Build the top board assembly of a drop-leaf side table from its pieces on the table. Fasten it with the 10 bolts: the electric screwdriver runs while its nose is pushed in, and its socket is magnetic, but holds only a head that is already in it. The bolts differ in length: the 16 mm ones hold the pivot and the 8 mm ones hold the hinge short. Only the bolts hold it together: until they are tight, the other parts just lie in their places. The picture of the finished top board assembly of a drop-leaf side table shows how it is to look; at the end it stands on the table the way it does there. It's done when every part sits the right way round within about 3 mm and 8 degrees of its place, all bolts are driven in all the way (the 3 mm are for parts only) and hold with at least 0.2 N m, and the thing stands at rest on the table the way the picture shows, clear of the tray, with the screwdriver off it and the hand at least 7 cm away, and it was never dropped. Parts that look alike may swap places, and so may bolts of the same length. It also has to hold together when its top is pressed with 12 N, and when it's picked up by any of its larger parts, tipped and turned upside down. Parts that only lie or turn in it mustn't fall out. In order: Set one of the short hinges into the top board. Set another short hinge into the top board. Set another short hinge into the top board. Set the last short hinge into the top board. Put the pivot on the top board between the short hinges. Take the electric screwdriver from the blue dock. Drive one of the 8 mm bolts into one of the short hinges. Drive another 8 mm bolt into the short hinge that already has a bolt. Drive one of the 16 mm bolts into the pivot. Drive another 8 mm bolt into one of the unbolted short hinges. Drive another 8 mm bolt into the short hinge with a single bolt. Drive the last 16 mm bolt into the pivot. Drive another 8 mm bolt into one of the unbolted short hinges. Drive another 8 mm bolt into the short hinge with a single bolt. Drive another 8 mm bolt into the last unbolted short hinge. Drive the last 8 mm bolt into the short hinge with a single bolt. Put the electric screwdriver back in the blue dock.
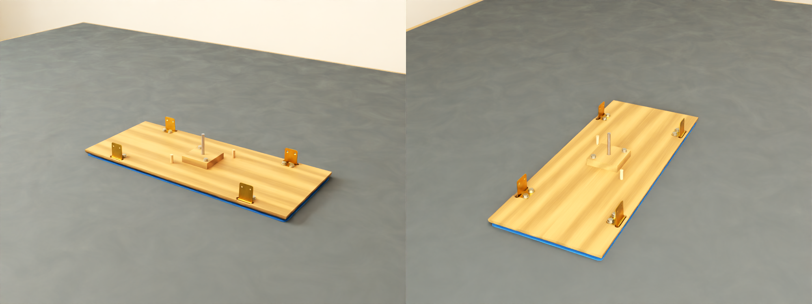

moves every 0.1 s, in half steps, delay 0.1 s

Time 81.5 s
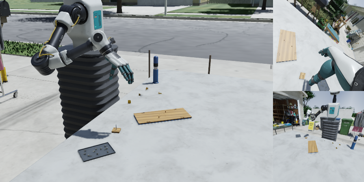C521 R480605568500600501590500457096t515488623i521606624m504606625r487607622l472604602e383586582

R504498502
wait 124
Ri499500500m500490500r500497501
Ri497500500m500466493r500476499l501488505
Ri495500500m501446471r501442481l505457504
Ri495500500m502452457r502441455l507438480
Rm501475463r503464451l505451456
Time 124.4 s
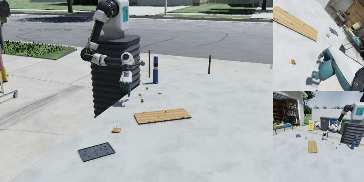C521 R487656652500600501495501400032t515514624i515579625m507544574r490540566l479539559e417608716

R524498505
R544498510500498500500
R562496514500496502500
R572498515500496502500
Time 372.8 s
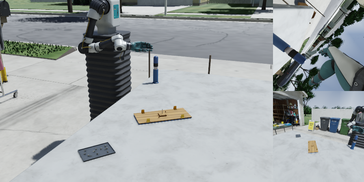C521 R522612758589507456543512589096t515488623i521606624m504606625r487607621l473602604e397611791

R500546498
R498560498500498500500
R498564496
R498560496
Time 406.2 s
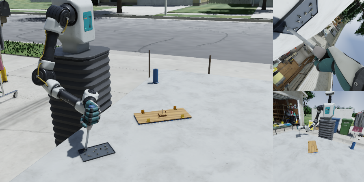C521 R439632506454490412585524453000t535561604i520535572m506533571r491530566l479529566e375609596

R500496502
hold
hold
R500496502500508500500
R494496500500522500500
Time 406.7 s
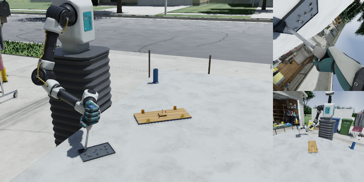C521 R439632506454490412585524453000t535561604i520535571m506533571r491530566l479529566e376609597

R492496500502532500500m500512491
R492496502502536500500
R492496504500536500500
R492496504500534500500
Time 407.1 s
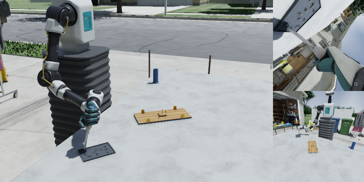C521 R436632506435490424572524435000t535561604i520535571m506533571r491530566l479529565e387612597

R492496504502534498500
R492496504502536498500r499513487
R492496504500536498500
R492496504500536500500
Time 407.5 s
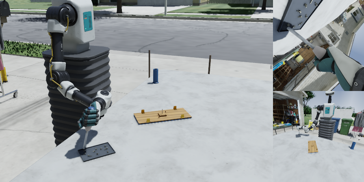C521 R434632507418490443553525419000t535561604i520535571m506533571r491530566l479529565e398612596

R492496506500534500500
R492494506500534498500
R494494504502528498500m499512490
hold
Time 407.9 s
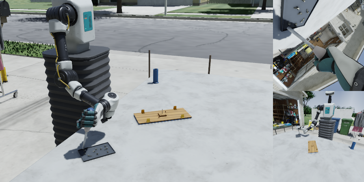C521 R431632509407489465532525408000t535561604i520535571m506533571r491530566l479529565e409610592

hold
R498496504
Rr498513487
Rl500510479
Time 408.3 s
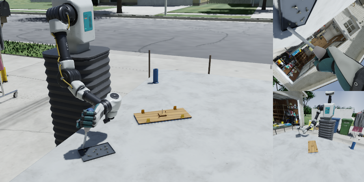C521 R431632509406490468529525408000t535561604i520535571m505533571r491530566l479529565e409610592

hold
R500496502498500498500i502510484
hold
hold
hold
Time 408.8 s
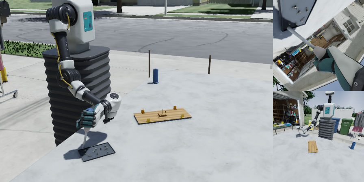C521 R431632509406490468529524407000t535561604i519535571m505533571r491530566l478529565e409610592

Ri501510484
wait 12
Rl499509480
Rr499513488
Ri501510484
hold
hold
hold
hold
hold
hold
hold
Ri500510484
hold
hold
Rr498513487
hold
Rl500510480
Ri501510484
hold
Rm500511490
R502494500502498500500
R508494494506494504500
R516496487512490508500
R527498481518484513500
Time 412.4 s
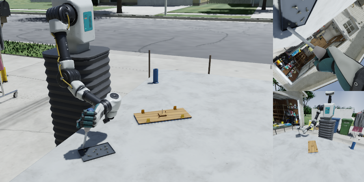C521 R432632508407488465531528409000t535562604i519535571m506533571r491530566l479529565e410609591

R533502479519478517500r499513487
R533504479521476517500
R533506479521478517500
R535508479521478517500i502510483
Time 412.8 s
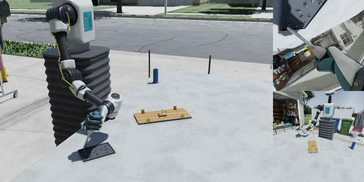C521 R439633502415483450539544419000t535562604i519535571m506533571r491530566l479529565e412609591

R535512481521478517500
R535512485521478517500
R532512487521478517500
R534514487521476517500
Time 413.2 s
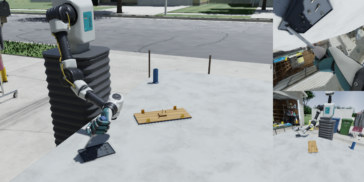C521 R447636498427481435543561434000t536562604i520535571m506533571r491530566l479529565e414608590

R534518489521476517500
R532520493521478517500
R532522497523478519500i501510484
R532522499523478519500
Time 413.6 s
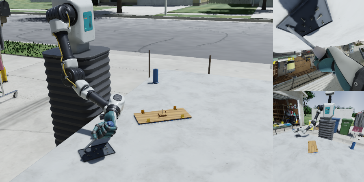C521 R455641495441483421543576451000t536562604i520535571m506533571r491530566l479529565e417607590

R532522499521478517500
R532520499521478517500
R532522501523478517500
R532524505523478517500m499512491r498513488
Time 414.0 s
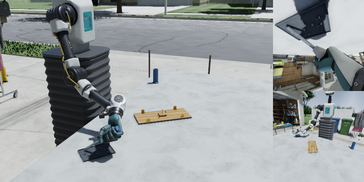C521 R463647494456489411538588470000t536562604i520535571m506533571r491530566l479529565e420607590

R530524507521478517500
R528526511521478517500
R524522511521480517500
R518516511518484513500
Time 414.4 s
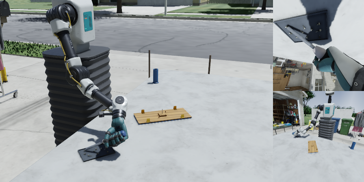C521 R470654495472498404529595490000t536562604i520535571m505534571r491530566l479529565e423606591

R512508506512490508500
R504502504
R500496502502498500500i500510483m500511490
hold
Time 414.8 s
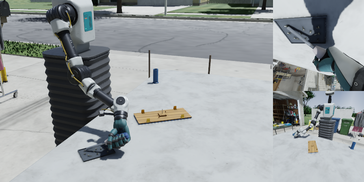C521 R472656496478503402524597498000t535562604i520535571m505534571r491530566l479529565e424606591

R498496502502500500500
hold
hold
hold
